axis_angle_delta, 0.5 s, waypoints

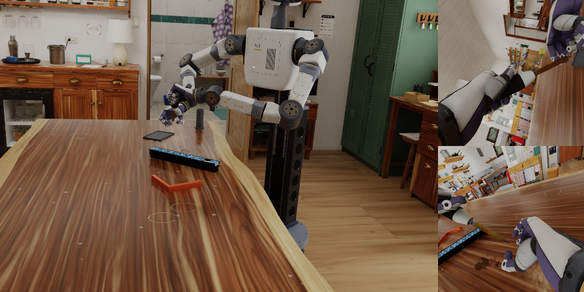R 470 -247 86, 49 69 -53, 82 -58 0, 21, tips 17 22 106, 17 72 107, 6 43 74, -10 40 66, -21 39 59. L 580 -178 203, 67 -50 -55, 17 82 -54, 0, tips 66 -96 78, 21 -32 80, 6 -27 64, -11 -25 55, -27 -28 48. Base. Camera 1831 1252 574, -72 -64 -28, -67 74 5

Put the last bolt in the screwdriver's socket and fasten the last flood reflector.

right position: 2.5 6.2 -0.1; rotation: -0.45 0.24 0.86 4.7; gripper: 2.2; thumb: 0.0 0.1 0.0; index: 0.0 0.0 0.0; middle: 0.0 0.0 0.0; ring: 0.0 0.0 0.0; little: 0.1 0.0 0.0
left position: 1.9 6.2 2.6; rotation: 0.69 -0.37 0.62 8.7; thumb: -0.2 0.0 0.2; index: 0.0 0.1 -0.5; middle: 0.0 -0.4 -0.4; ring: 0.0 -0.3 -0.3; little: 0.0 0.0 0.0
